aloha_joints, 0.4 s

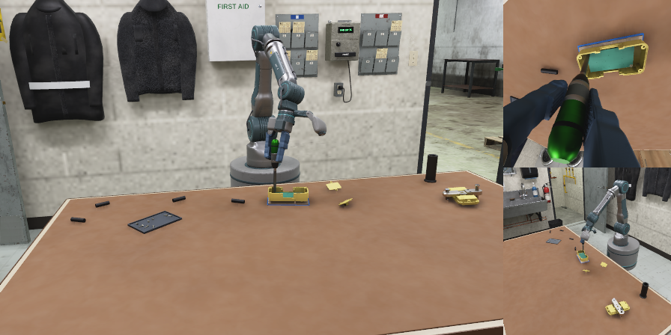R joints -36 4 124 -29 38 68, 443 209 160, 40 -8 -91, 19 98 0, 30. Torso joints 17. Base. Camera 1810 648 550, -89 -35 -28, -36 93 -2
[-0.634, 0.062, 2.171, -0.507, 0.668, 1.190, 0.33, 0.017, 0.000, 0.000, 0.000]

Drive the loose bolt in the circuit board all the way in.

[-0.632, 0.069, 2.180, -0.519, 0.651, 1.203, 0.00, 0.017, 0.000, 0.000, 0.000]
